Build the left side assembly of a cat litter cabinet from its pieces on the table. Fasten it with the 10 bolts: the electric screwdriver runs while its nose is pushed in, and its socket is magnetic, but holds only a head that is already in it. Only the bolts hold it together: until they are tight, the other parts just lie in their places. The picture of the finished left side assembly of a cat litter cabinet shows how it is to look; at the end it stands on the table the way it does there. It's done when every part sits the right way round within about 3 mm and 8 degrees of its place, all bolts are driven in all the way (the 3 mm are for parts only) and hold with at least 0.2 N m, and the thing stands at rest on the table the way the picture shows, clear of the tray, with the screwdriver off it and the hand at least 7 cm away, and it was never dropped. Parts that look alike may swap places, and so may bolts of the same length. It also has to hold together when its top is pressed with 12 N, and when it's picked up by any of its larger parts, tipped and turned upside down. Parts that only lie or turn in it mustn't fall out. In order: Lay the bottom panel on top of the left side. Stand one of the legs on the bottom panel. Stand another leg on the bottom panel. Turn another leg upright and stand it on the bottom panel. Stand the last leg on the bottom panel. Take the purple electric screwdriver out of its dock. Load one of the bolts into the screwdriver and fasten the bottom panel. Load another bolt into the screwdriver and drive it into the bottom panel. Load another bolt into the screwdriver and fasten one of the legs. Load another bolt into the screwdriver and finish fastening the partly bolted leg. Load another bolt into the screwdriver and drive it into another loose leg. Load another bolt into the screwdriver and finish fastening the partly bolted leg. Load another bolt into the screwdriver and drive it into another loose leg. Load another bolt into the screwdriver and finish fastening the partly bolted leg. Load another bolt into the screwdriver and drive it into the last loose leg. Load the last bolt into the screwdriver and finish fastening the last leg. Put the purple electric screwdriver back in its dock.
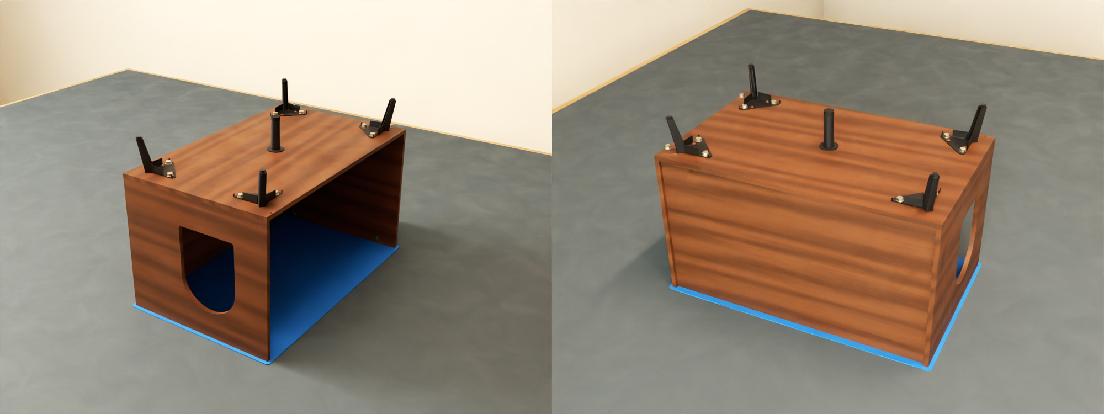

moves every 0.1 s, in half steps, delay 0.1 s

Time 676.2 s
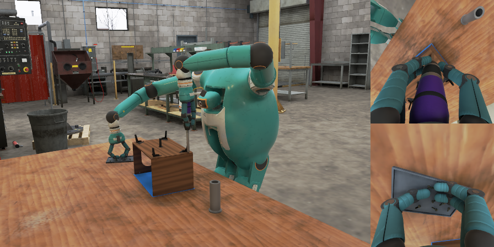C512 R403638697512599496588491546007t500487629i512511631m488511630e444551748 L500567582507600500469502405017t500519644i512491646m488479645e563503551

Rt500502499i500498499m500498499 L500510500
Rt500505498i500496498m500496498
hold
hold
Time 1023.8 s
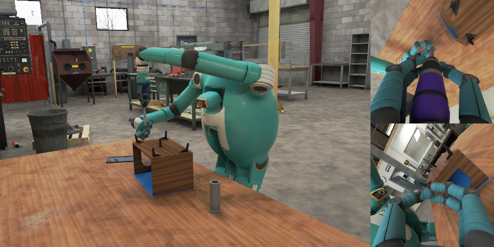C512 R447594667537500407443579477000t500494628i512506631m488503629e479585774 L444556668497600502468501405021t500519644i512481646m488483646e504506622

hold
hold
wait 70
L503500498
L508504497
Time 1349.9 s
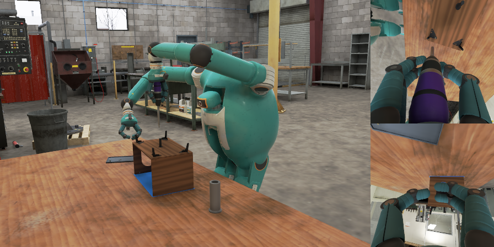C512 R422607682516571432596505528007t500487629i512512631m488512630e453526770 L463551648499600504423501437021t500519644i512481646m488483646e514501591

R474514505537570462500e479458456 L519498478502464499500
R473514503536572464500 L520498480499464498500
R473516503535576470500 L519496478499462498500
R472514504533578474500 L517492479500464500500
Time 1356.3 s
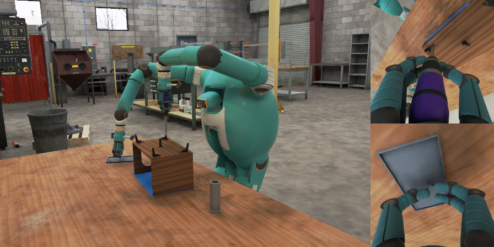C512 R403634687489599492490491401007t500487629i512512631m488512630e440519730 L472562638497600503468502405021t500519644i512481646m488483646e521502579

R498516497498494501500 L505508497
R499518498500496500500 L503506498
R498514501500498500500 L502504499
R498512501 L502504499
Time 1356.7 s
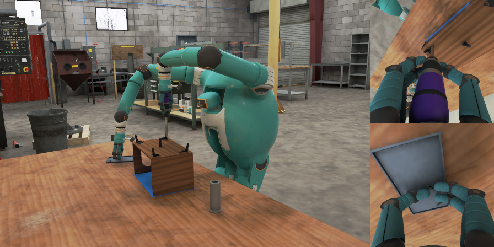C512 R402637687489599491493490401007t500487629i512512631m488512630e439522730 L472563638497600503468502405021t500519644i512481646m488483646e521503578

R500512500
hold
R501504502 L500500500
hold
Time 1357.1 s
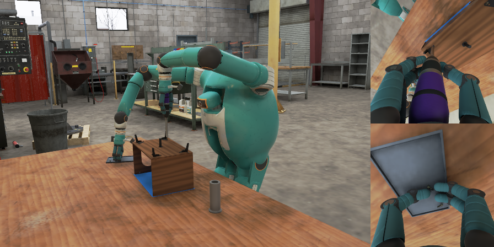C512 R402638687489599491493490401007t500488629i512511630m488512630e439523729 L473564638497600503468502405021t500519644i512481646m488483646e521503578

hold
Rt500499501
hold
Rt500499501
Rt500499502
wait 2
Rt500499502
hold
Rt500498502
L499500498
hold
L500502500
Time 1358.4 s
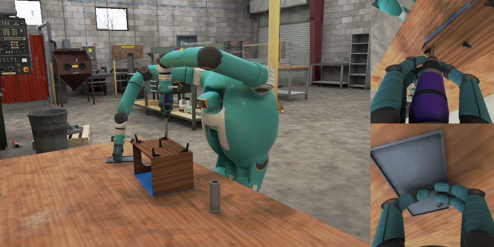C512 R402638687489599491494490401007t500488629i512512631m488512630e439523729 L473564638497600503468502405021t500519644i512481646m488483646e521504578

L500502500
L500504500
Rt500498502i500499500 L502504499
Rt500497503
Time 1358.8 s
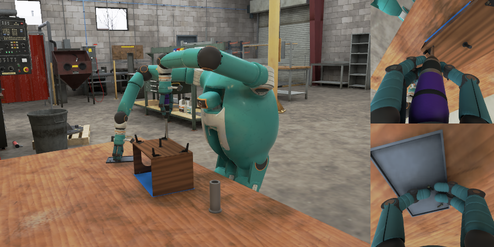C512 R402638687489599491494490401007t500488629i512512631m488512630e439523729 L473565638497600503468502405021t500519644i512481646m488483646e521504578

hold
L498498501
Ri500501500
hold
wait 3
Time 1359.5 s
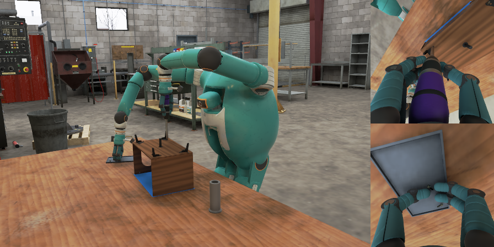C512 R402638687489599491494490401007t500488630i512512631m488512630e439523729 L473566638497600503468502405021t500519644i512481646m488483646e521504578

hold
hold
L500498500
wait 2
Rt500497502
L498500501
L498502501
hold
L500500500500502500500
L498500501500520500500
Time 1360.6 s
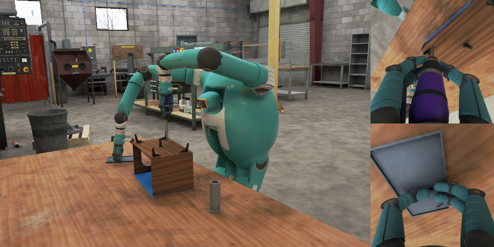C512 R402638687489599491494490401007t500487629i512512631m488512630e439523729 L473566638497600503468502405021t500519644i512481646m488483646e521505578

L498500501500538500500
L500500500500512500500
L502500499500470500500
L502500499500448500500
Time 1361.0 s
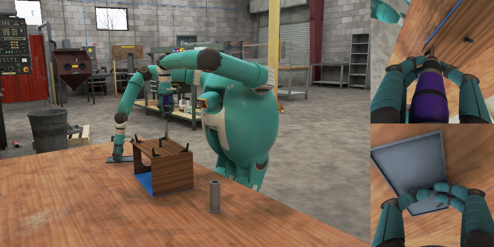C512 R402638687489599491494490401007t500487629i512512631m488512630e439523729 L473566638497600503456502410021t500519644i512481646m488483646e521505578

L500500500500448500500
L498500501500486500500
L497500502500530500500
L497500499502552499500
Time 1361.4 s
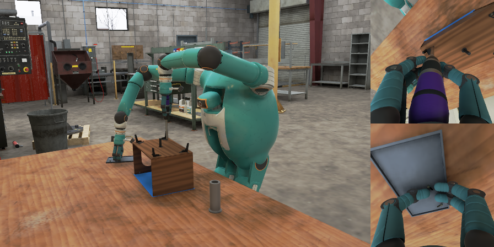C512 R402638687489599491494490401007t500487629i512512631m488512630e439523729 L473566638496600502482501402021t500519644i512481646m488483646e521504578

L499500498502550499500
L500500500500514500500
L500498500500474500500
L500498500500470500500
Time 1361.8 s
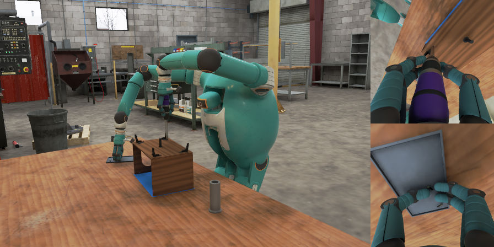C512 R402638687489599491494490401007t500487629i512512631m488512630e439523729 L473566638498600504456502410021t500519644i512481646m488483646e521506577

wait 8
Rt500497503
L500502500
L500506500
L500512500
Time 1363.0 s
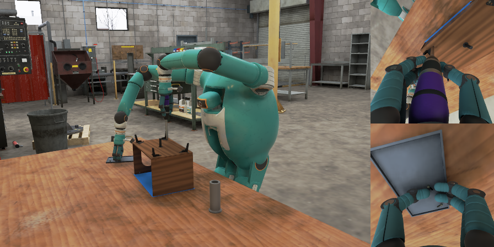C512 R402638687489599491494490401008t500487630i512512631m488512630e439523729 L473566638497600503468502405021t500519644i512481646m488483646e521505577

L500514500
hold
Rt500498502
L500510500
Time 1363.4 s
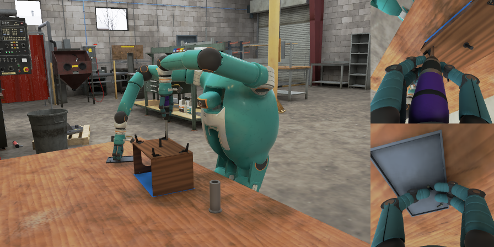C512 R402638687489599491494490401008t500487630i512512631m488512630e439523729 L473567638497600503468502405021t500519644i512481646m488483646e521505577

hold
hold
hold
Rt500497502
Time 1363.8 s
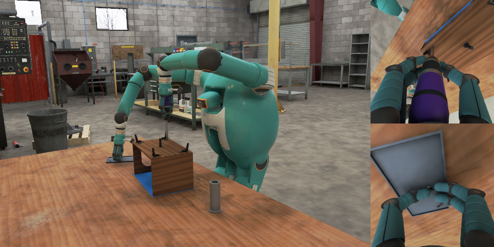C512 R402638687489599491494490401007t500488630i512512631m488512630e439523729 L473567638497600503468502405021t500519644i512481646m488483646e521506577

hold
L500510500
Rt500500501i500498500m500498500
Rt500501499i500498499m500499499
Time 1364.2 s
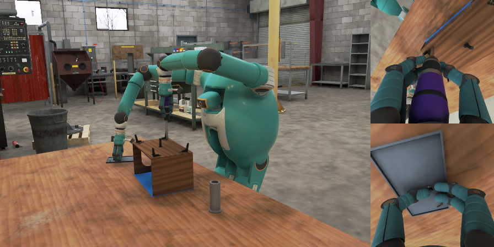C512 R402638687489599491494490401007t500487629i512512631m488512630e439523729 L473567638497600503468502405021t500519644i512481646m488483646e521506577

Rt500503498i500497498m500497499
Rt500505498i500496498m500497498 L500510500
Rm500497499
hold
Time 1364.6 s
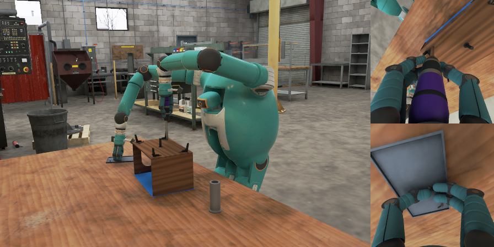C512 R402639687489599491493490401002t500490627i512509629m488509629e439524729 L473567638497600503468502405021t500519644i512481646m488483646e521506577

R499500498t500502500i500498500m500498500 L500510500
Rm500498500
R497498499t500502500i500498500m500498500 L500512500
Ri500498500m500498500
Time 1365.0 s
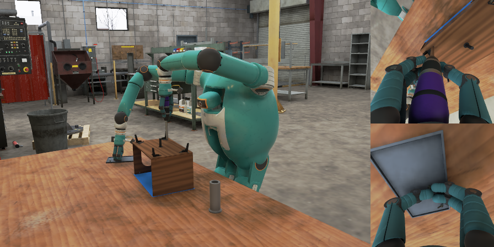C512 R402639687489599491494490401000t500494627i512506629m488507629e439524729 L473568638497600503468502405021t500519644i512481646m488483646e521506577

Rt500502500i500498500m500498500
R500498500t500500501i500499500m500499500
R500496500t500501500
R499490498i500499500m500499500 L500512500
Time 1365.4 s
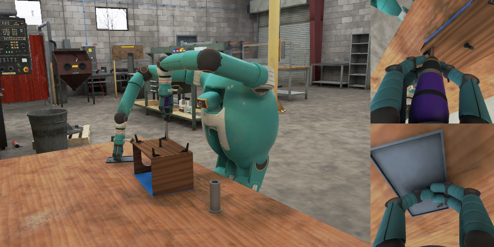C512 R402638687489599491494490401000t500495628i512505629m488505629e439523729 L473568638497600503468502405021t500519644i512481646m488483646e521506577

R500486500
R500482500
R500482500
hold
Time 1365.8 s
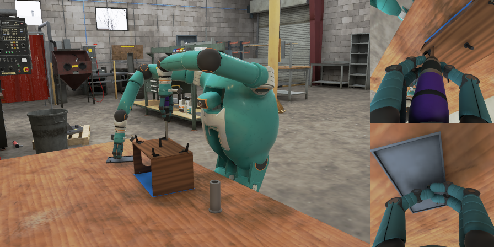C512 R402635687489599491494490401000t500495628i512505629m488505629e440521730 L473568638497600503468502405021t500519644i512481646m488483646e521506577

R500498500
hold
hold
hold
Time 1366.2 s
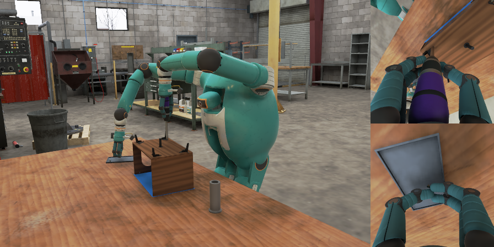C512 R402634687489599491494490401000t500495628i512505629m488505629e440520731 L472568638497600503468502405021t500519644i512481646m488483646e521506577

hold
L500512500
hold
hold
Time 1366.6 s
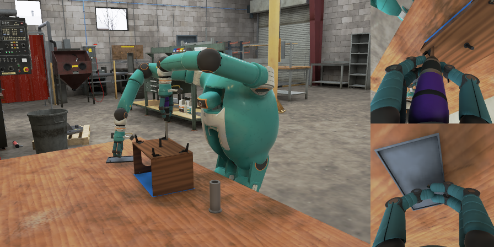C512 R402634687489599491494490401000t500495628i512505629m488505629e440520731 L472568638497600503468502405021t500519644i512481646m488483646e521506577

hold
hold
hold
hold
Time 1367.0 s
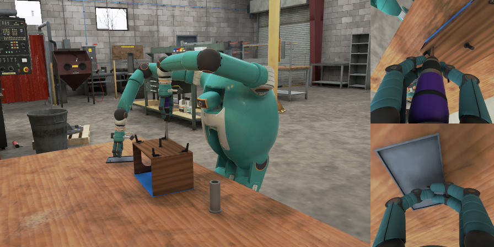C512 R402634687489599491493490401000t500495628i512505629m488505629e440520731 L472568638497600503468502405021t500519644i512481646m488483646e521506577

hold
R500494500
R500480500
R500462500500496500500 L500512500
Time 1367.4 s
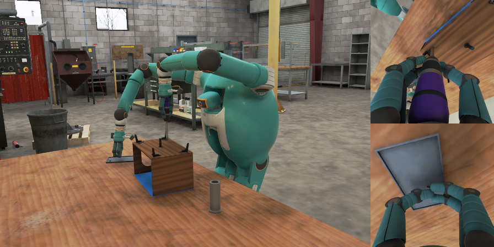C512 R402633687489599491494490401000t500495628i512505629m488505629e440520731 L472568638497600503468502405021t500519644i512481646m488483646e520506577

R503442501497488499500
R509434499494474499500 L503510501500500500500t500471485
R518444495488450500500
R525458491482430502500 L500512500
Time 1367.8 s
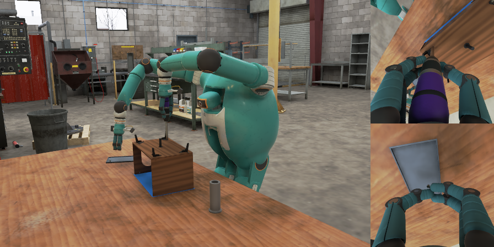C512 R403622687490599488503488401000t500495628i512505629m488505629e442513737 L473568638497600503469502405021t500519644i512480646m488483645e521506577

R528474491477422505500
R530480490475418509500
R530484490474416515500
R528484489471418519500
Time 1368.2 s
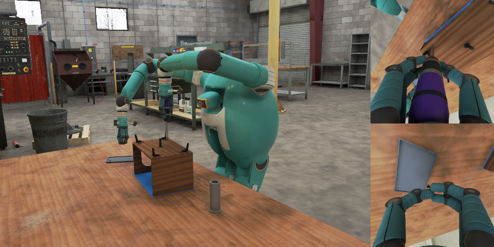C512 R410615684498595469555475420000t500495628i512505629m488505629e445515751 L472568638497600503469502405021t500519644i512480646m488483645e521506577

R530484488469420522500
R529484486467424526500
R529484486465424530500
R528486489464426533500
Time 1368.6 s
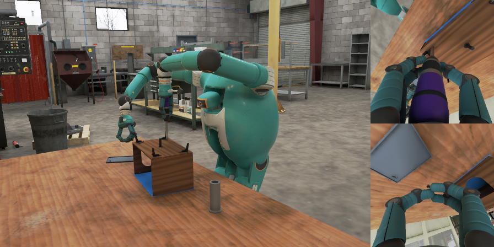C512 R416611681507587450592476471000t500495628i512505629m488505629e448521762 L472568638497600503469502405021t500519644i512480646m488483645e521506577

R528486489462430537500
R528484489460434541500
R530484490457436544500
R530484490457438547500
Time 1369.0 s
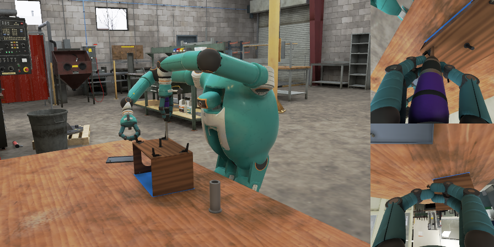C512 R423608678516573434597501524000t500495628i512505629m488505629e452528769 L472568638497600503469502405021t500519644i512480646m488483645e521506577

R527486487456442550500
R528486484454446551500i500499500m500499500
R529486486452450555500t500502499
R529486486451454556500i500498499m500498499
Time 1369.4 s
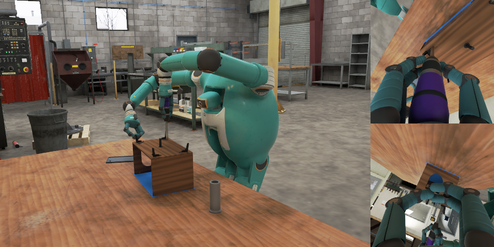C512 R429604675524557421571546554000t500495628i512505629m488505629e455537774 L472568638497600503469502405021t500519644i512480646m488483645e521506577

R532486487450456559500t500501500i500499500m500499500e518548512
R530486488448462560500t500501499m500498499 Le499514498
R529486486447466561500t500502499i500498499
R529490486445470562500t500503499m500497499
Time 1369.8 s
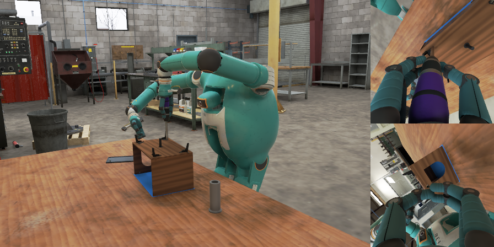C512 R436599672530537412525586545000t500495628i512504630m488505630e459547778 L472568638497600503469502405021t500519644i512480646m488483645e521506577

R529488486444476565500
R530488488444480565500i500497499e527568501
R528488489447484561500t500503498
R523488488452490555500m500497499
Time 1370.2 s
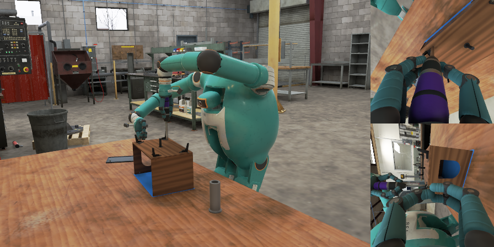C512 R443596669535515408475597507000t500496628i512504630m488504630e465561779 L472568638497600503469502405021t500519644i512480646m488483645e520507577

R518490491463494543500
R511496495477496527500
R505498497489498512500
R501500497495500503500
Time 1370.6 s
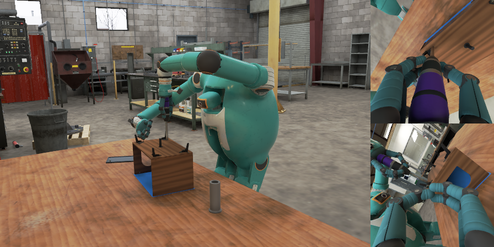C512 R447594668537501407446582480000t500496628i512503630m488504630e470572777 L472568638497600503469502405021t500519644i512480646m488483645e520507577

hold
hold
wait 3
L500508500
L501500502
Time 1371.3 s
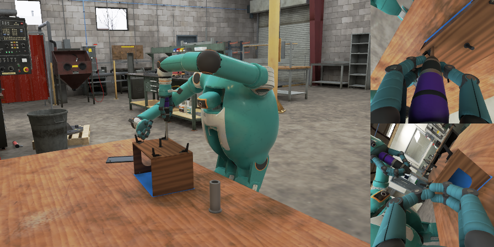C512 R447594667537500407445581478000t500496628i512503630m488504630e470573777 L472568638497600503469502405021t500519644i512480646m488483645e520507577

L501490502
L502480499
L502466499
L500440500
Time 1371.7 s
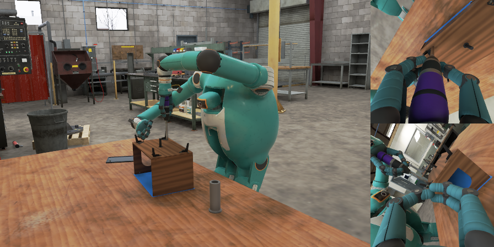C512 R447594667537500407445581478000t500496628i512503630m488504630e470573777 L473567638497600503469502405021t500519644i512480646m488483646e520506577

R501502502 L497430502
L490440507
L480462518
L462482541
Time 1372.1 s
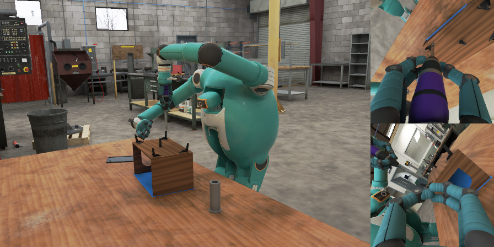C512 R447594667537500407445580478000t500496628i512503630m488504630e470573777 L472554638497600503469502405021t500519644i512480646m488483646e522500579

L445494562
L435500573
L430498576
L428498573
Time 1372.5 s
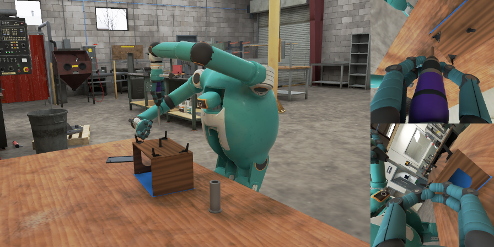C512 R447594667537500407445581478000t500496628i512503630m488504630e470573777 L461551650497600503469502405021t500519644i512481646m488483646e513500593

L430500569
L441504560
L457510547
L476522525
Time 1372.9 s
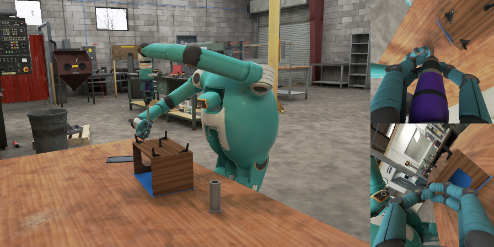C512 R447594667537500407445581478000t500496628i512503630m488504630e470573777 L447551664498600503468502405021t500519644i512481646m488483646e506502616

L490526507
L496518498
L499506498
hold
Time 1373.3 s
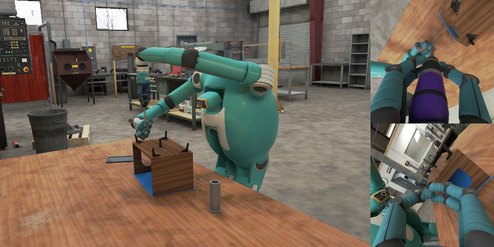C512 R447594667537500407445581478000t500496628i512503630m488504630e470573777 L444556668497600503468502405021t500519644i512481646m488483646e504505621

hold
hold
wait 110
L503500501
L507504500
